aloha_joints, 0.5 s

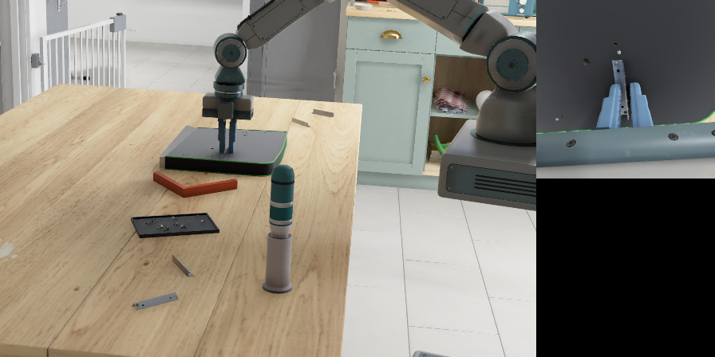R joints 9 59 28 76 -32 52 -77, 676 76 46, 0 -1 -100, -97 -24 0, 10. Torso joints 505. Base. Camera -70 1912 581, 32 -90 -29, -94 -34 4
[0.163, 1.037, 0.496, 1.334, -0.552, 0.904, -1.345, 0.09, 0.505, 0.000, 0.000, 0.000]

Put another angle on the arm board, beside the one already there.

[0.170, 0.999, 0.509, 1.338, -0.537, 0.937, -1.354, 0.09, 0.505, 0.000, 0.000, 0.000]
